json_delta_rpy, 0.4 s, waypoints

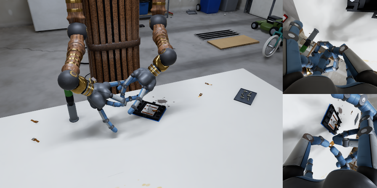R 539 -137 111, 0 77 -64, 77 41 49, 10, tips 0 -15 163, 127 0 173, 0 14 162, -121 0 174. L 519 -117 132, 0 -76 -65, 11 65 -75, 0, tips 0 8 178, 116 0 176, 0 -9 179, -115 0 177. Base. Camera 1364 -362 745, -77 30 -56, 36 93 1

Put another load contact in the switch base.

{"right": {"position": {"x": -0.4, "y": 0.7, "z": 0.0}, "grip": 0.11, "thumb": {"thumb_x": 0.0, "thumb_y": -4.9, "thumb_z": 0.0}, "index": {"index_x": 15.4, "index_y": 0.0, "index_z": -11.3}, "middle": {"middle_x": 0.0, "middle_y": 6.5, "middle_z": 1.0}, "ring": {"ring_x": -20.5, "ring_y": 0.0, "ring_z": -13.2}}, "left": {"position": {"x": 0.3, "y": 0.4, "z": 0.5}, "rotation": {"roll": -0.1, "pitch": 0.0, "yaw": 0.0}, "thumb": {"thumb_x": -1.0, "thumb_y": -7.7, "thumb_z": -4.8}, "index": {"index_x": 0.0, "index_y": 0.0, "index_z": -0.1}, "middle": {"middle_x": 1.4, "middle_y": 11.1, "middle_z": -6.9}, "ring": {"ring_x": -0.5, "ring_y": 0.0, "ring_z": -0.5}}, "base": {"forward": 0.2, "left": 0.5, "turn_left": 0.0}}
